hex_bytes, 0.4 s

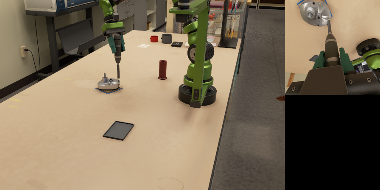R -111 379 1354, 24 90 -37, 84 0 54, 36. Camera 576, 0 41 91, 100 0 0

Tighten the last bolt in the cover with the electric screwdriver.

824809848800800800B27
